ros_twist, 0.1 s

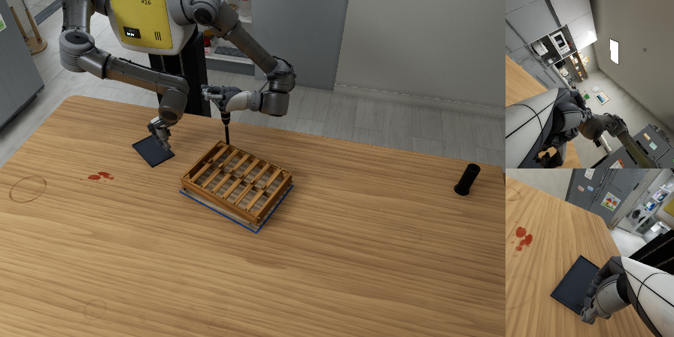R 462 183 812, 11 8 -99, -57 -81 -13, 0, tips 18 41 122, 19 60 124, 6 47 80, -11 43 72. L 389 345 1054, -30 -94 17, -95 28 -14, 0, tips 25 -83 120, 25 -85 101, 5 -35 63, -12 -32 58. Base. Camera 1395 764 1816, -66 -18 -73, -25 97 -1

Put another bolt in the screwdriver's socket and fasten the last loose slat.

right_twist: {linear: {x: 0.000, y: 0.000, z: 0.000}, angular: {x: 0.00, y: 0.00, z: 0.00}}
right_gripper: {position: 0.000}
right_thumb: {thumb_x: 0.000, thumb_y: 0.000, thumb_z: 0.000}
right_index: {index_x: 0.000, index_y: 0.000, index_z: 0.000}
right_middle: {middle_x: 0.000, middle_y: 0.000, middle_z: 0.000}
right_ring: {ring_x: 0.000, ring_y: 0.000, ring_z: 0.000}
left_twist: {linear: {x: 0.000, y: -0.012, z: -0.011}, angular: {x: 0.00, y: 0.00, z: 0.00}}
left_gripper: {position: 0.000}
left_thumb: {thumb_x: 0.000, thumb_y: 0.000, thumb_z: 0.000}
left_index: {index_x: 0.000, index_y: 0.000, index_z: 0.000}
left_middle: {middle_x: 0.000, middle_y: 0.000, middle_z: 0.000}
left_ring: {ring_x: 0.000, ring_y: 0.000, ring_z: 0.000}
cmd_vel: {linear: {x: 0.000, y: 0.000}, angular: {z: 0.00}}
